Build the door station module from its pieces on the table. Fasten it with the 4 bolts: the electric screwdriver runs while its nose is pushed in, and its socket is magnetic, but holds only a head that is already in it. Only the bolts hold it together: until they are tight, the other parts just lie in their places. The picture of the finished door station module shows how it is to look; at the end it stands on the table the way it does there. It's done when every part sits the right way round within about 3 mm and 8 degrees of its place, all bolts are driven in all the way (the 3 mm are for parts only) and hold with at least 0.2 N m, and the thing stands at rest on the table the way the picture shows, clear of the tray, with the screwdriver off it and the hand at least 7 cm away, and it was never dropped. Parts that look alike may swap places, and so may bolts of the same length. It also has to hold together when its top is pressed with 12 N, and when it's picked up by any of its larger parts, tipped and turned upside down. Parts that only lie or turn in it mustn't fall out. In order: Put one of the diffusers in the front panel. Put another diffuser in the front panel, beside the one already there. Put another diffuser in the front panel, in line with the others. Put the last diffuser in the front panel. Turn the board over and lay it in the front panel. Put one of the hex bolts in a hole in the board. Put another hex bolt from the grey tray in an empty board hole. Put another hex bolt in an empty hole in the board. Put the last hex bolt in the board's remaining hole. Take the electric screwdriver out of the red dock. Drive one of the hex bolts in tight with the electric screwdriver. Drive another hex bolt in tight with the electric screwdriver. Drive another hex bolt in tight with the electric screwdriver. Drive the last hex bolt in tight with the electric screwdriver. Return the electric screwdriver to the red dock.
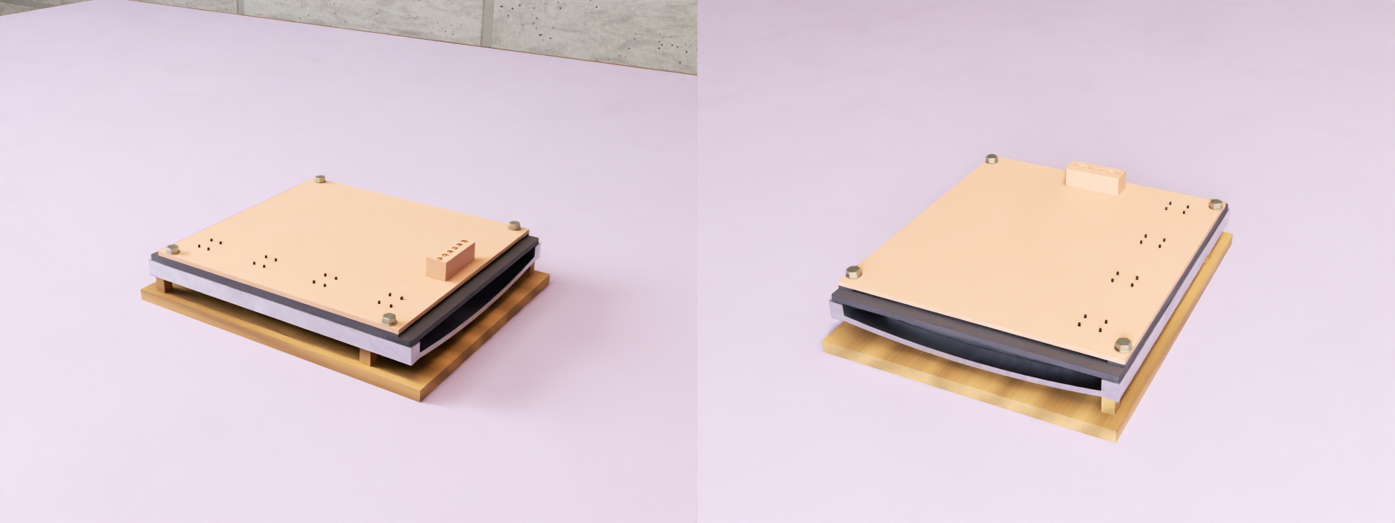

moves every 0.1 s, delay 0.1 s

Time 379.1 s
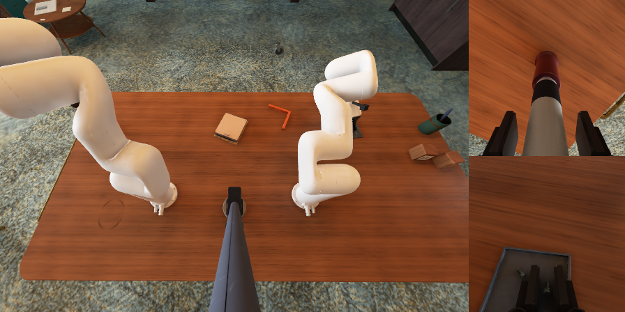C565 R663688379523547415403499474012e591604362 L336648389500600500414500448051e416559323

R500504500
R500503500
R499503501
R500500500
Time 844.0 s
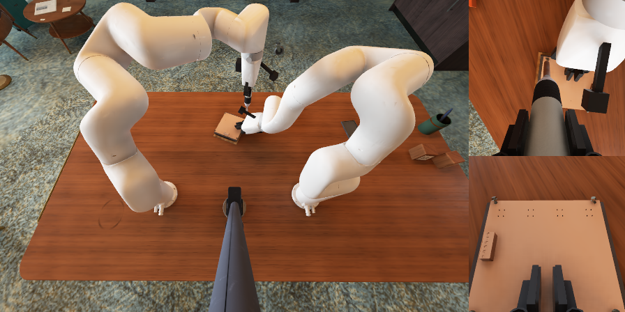C565 R508682382430564532541500591010e575558317 L519633394499600500472499404031e445561317

hold
hold
hold
hold
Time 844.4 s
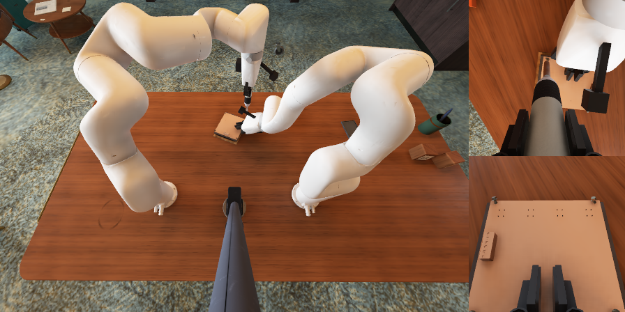C565 R508682382430564532541500591010e575558317 L519633394499600500472499404031e445561317

hold
hold
hold
hold
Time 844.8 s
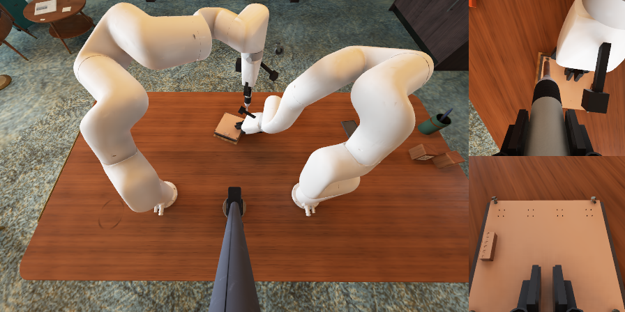C565 R508682382430564532541500591010e575558317 L519633394499600500472499404031e445561317

hold
hold
hold
hold
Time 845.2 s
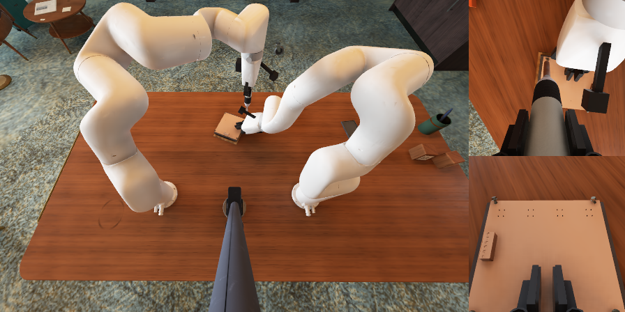C565 R508682382430564532541500591010e575558317 L519633394499600500472499404031e445561317

hold
hold
hold
hold
